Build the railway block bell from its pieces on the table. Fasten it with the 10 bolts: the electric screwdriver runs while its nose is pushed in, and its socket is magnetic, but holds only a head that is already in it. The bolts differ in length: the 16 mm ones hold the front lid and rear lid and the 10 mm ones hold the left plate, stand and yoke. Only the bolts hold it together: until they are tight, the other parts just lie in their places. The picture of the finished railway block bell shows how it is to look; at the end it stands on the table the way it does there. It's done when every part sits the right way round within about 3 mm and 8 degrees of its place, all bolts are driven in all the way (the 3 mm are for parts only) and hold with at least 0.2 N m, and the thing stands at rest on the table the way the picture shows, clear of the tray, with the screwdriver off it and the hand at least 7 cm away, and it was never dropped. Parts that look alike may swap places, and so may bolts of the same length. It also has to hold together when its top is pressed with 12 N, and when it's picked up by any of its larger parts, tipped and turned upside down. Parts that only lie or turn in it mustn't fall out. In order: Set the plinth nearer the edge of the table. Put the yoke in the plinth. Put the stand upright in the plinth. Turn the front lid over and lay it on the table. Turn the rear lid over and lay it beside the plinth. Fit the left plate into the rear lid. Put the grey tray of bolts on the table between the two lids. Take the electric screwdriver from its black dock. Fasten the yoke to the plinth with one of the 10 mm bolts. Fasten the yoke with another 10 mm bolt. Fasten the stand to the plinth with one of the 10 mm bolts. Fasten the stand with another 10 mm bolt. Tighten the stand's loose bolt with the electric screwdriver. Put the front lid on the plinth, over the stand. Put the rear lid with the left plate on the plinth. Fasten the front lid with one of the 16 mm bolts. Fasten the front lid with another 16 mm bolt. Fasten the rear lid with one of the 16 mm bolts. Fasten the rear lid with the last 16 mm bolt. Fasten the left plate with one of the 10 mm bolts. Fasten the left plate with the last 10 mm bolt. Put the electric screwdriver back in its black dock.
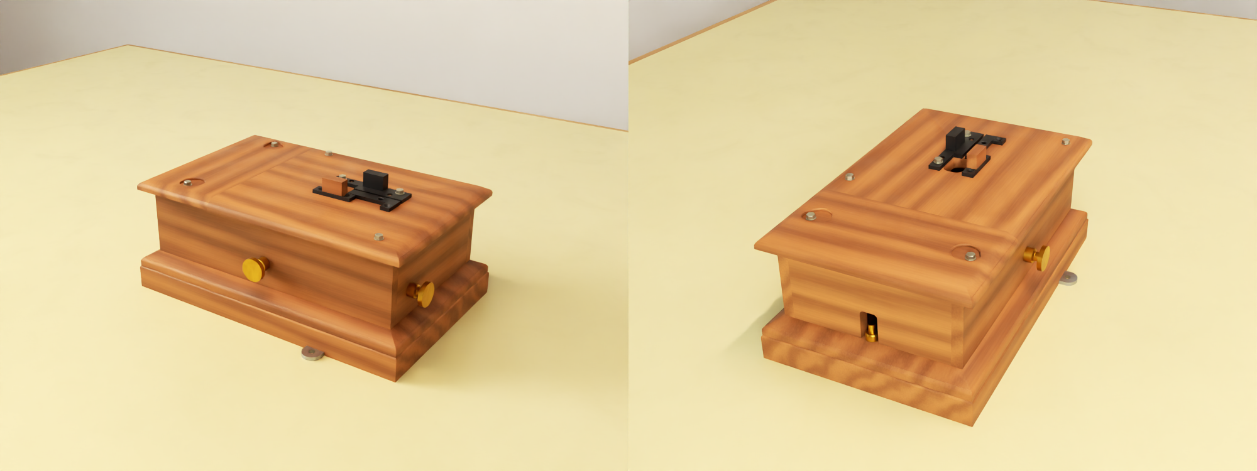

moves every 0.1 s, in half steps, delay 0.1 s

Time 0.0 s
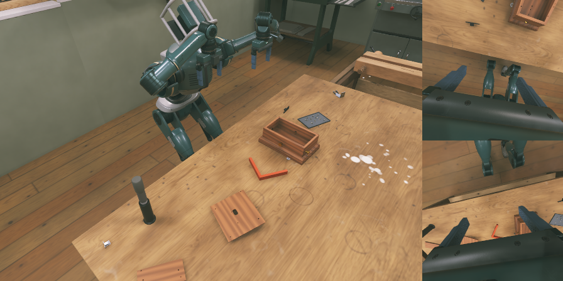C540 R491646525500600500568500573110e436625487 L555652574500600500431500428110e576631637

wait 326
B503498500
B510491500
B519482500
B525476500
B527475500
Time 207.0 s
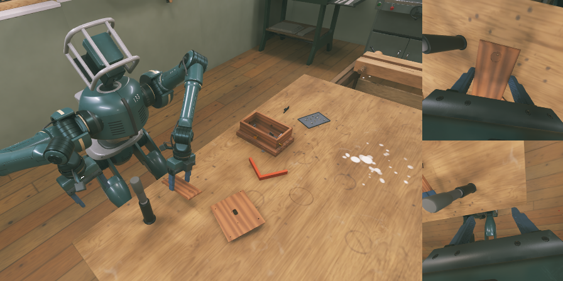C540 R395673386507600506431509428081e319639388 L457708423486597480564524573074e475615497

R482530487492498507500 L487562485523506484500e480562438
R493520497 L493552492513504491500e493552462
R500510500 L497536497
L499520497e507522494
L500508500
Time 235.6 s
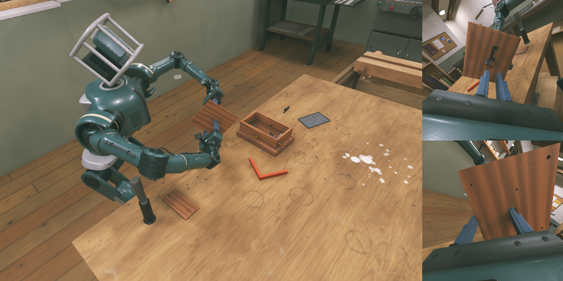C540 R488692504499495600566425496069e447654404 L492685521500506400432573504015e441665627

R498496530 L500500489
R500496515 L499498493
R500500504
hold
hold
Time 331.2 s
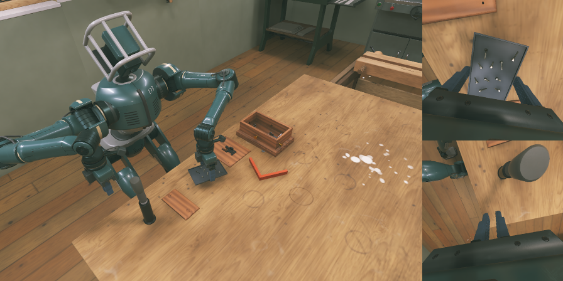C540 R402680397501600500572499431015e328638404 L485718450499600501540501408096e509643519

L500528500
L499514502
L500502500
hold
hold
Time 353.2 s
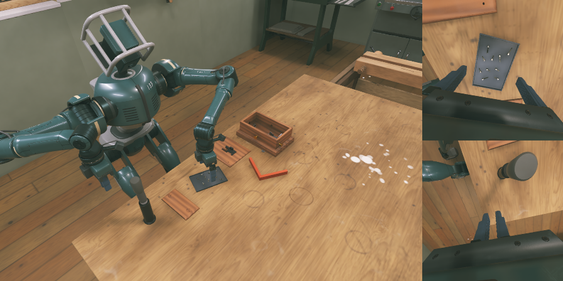C540 R402673397501600500572499431015e328632404 L484714450500600500541500409110e509638518

R500434500e501432498 L500432500e501432498
R500430500e499428497 L500428500e501428498
R500428500e498426495 L500428500e503426497
R500428500e498424490 L500430500e506428496
R500432500e497426488 L500432500e507430494
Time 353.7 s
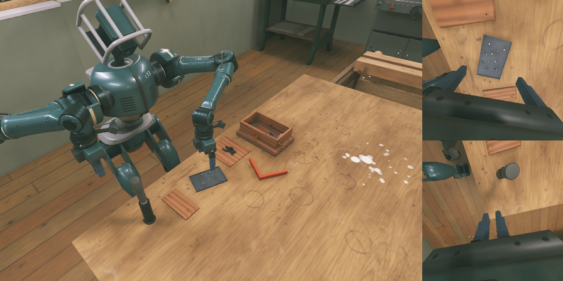C540 R402653397501600500572499431015e329611406 L485694450500600500541500409110e508617519

R500438500e496430485 L500438500e510434493
R500444500e495436482 L500444500e511440494
R500454500e496444480 L500454500e514448493
R500464500e494454480 L500464500e514458493
R500476500e494466480 L500476500e514472493
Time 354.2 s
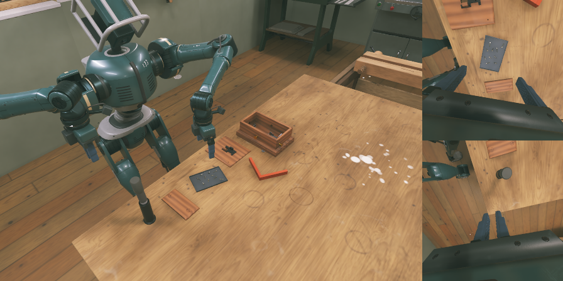C540 R402639397501600500572500431015e329599407 L484680450500600500541500409110e508605519

Re495480482 Le512486492
Re496492485
Le506498496
L500500500
hold
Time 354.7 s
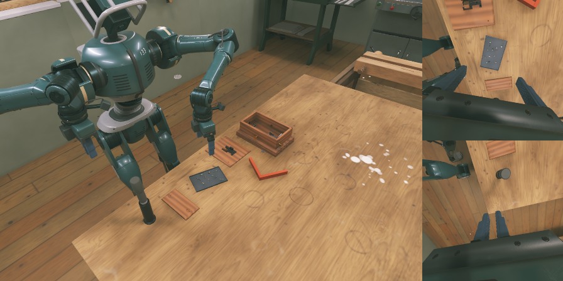C540 R402636397501600500572499431015e328594404 L484677450500600500541500409110e509601518

R500498500
hold
B500497500
B500493500
B500488500
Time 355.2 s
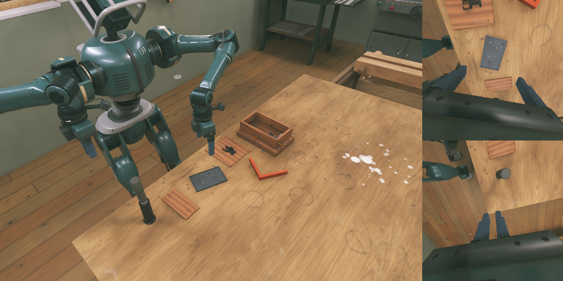C540 R401636397501600500572499431015e327594404 L484677450499600500541500409110e508601517

B500483500
B500478500
B500474500
B501471500
B501468500
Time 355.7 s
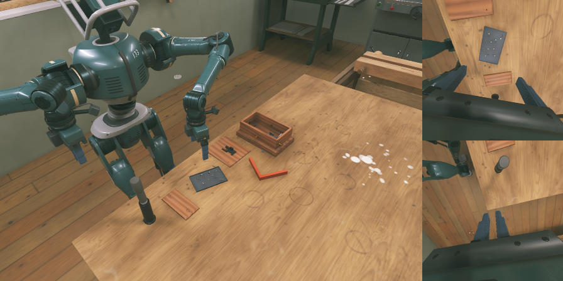C540 R395636390501600500572499431015e321594397 L478677443500600500541500409110e502601511

B501466500
B500464500
B500462499
B500461499
B500462500
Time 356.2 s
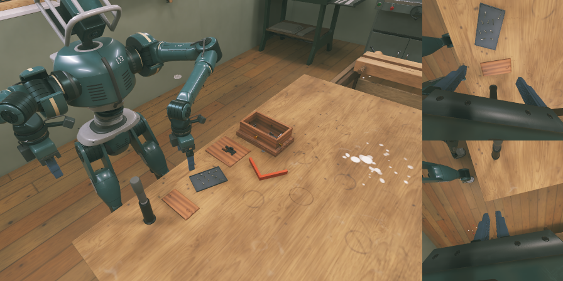C540 R382636377501600500572499431015e309594384 L465677429500600500541500409110e490601497

B501463500
B501464500
B500465500
B500467500
B500471500
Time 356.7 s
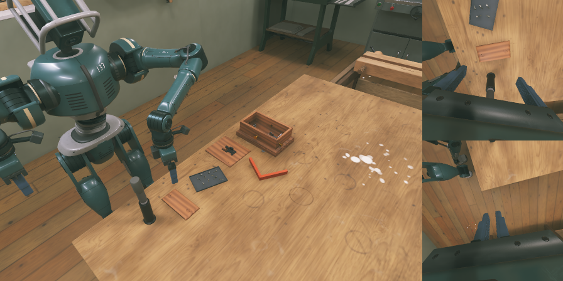C540 R367636361501600500572499431015e293594367 L450677414500600500541500409110e474601481

B501475500
B500479500
B500483500
B500487500
B500492500
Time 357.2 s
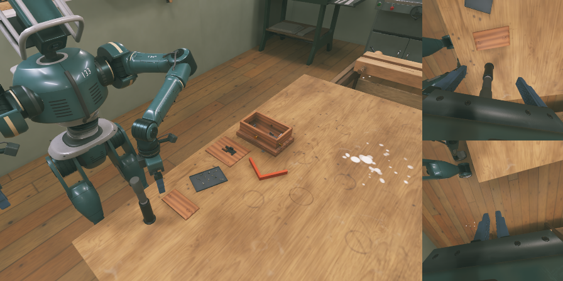C540 R359636353501600500572499431015e285594360 L442677405500600500541500409110e467601473

hold
hold
hold
hold
hold
